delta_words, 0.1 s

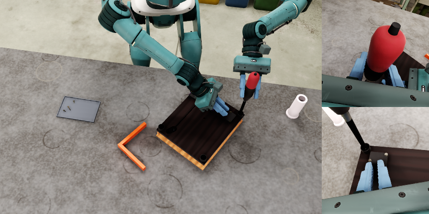R 232 994 624, 69 68 -25, -34 -1 -94, 11. L 290 868 606, -9 50 -86, -99 0 11, 34. Base. Camera 1830, 0 84 54, 100 0 0

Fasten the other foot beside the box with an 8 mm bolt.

R left 1 down 8 away 2 tipaway 1 tipleft 1 L down 2 away 1 tipaway 0 close 24 B500500500
